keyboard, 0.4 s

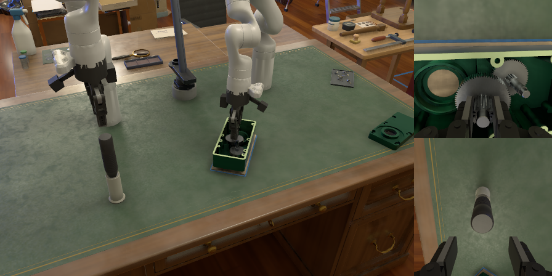R -267 527 805, 0 100 0, -40 0 91, 54. L 93 748 1033, -4 98 -17, -25 -17 -95, 19. Camera 829, 0 60 80, 100 0 0

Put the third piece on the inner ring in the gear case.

L> a1 s5 i6 l1 x19
